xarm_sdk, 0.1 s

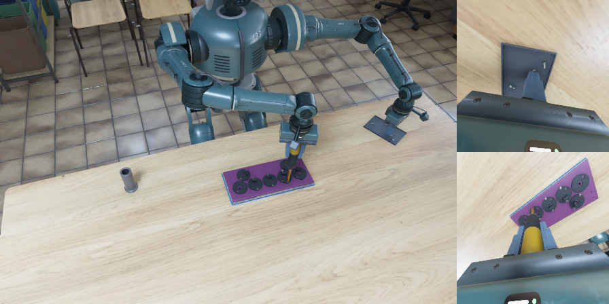R 473 72 185, 0 1 -100, -42 -91 -1, 30. L 368 580 19, 1 1 -100, 41 -91 0, 0. Base. Camera 1074 -352 1031, -61 20 -77, 31 95 1
right.set_servo_cartesian([472.8, 72.0, 184.7, -179.6, 0.4, -24.5])
right.set_gripper_position(229)
left.set_servo_cartesian([367.8, 580.1, 18.6, -179.8, -0.4, 23.9])
left.set_gripper_position(0)
base.move(0.0, 0.0, 0.0)

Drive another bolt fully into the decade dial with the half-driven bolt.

right.set_servo_cartesian([472.5, 74.3, 184.2, -179.6, 0.4, -24.5])
right.set_gripper_position(0)
left.set_servo_cartesian([366.9, 580.2, 13.5, -179.8, 0.0, 23.9])
base.move(0.1, 0.0, 0.0)
